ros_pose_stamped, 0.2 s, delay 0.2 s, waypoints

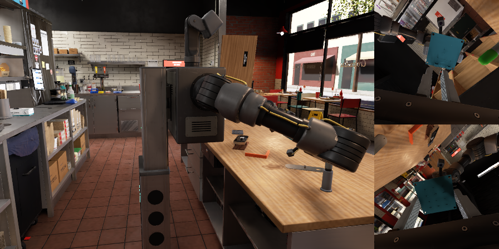R 529 -9 1009, 25 97 0, -84 22 50, 68. L 552 40 1041, -25 -97 0, 84 -22 -50, 18. Base. Camera -178 -1043 1272, 19 96 -19, 98 -19 0
right_pose: {position: {x: 0.5294, y: -0.0092, z: 1.0094}, orientation: {x: -0.273, y: 0.654, z: 0.560, w: 0.429}}
right_gripper: {position: 0.0677}
left_pose: {position: {x: 0.5518, y: 0.0403, z: 1.0408}, orientation: {x: 0.428, y: 0.563, z: -0.653, w: 0.270}}
left_gripper: {position: 0.0180}
base: {forward: 0.0000, left: 0.0000, turn_left: 0.000}

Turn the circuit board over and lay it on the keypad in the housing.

right_pose: {position: {x: 0.5299, y: -0.0091, z: 1.0094}, orientation: {x: -0.274, y: 0.653, z: 0.560, w: 0.429}}
right_gripper: {position: 0.0582}
left_pose: {position: {x: 0.5501, y: 0.0366, z: 1.0405}, orientation: {x: 0.431, y: 0.562, z: -0.653, w: 0.268}}
base: {forward: 0.0000, left: 0.0000, turn_left: -0.001}
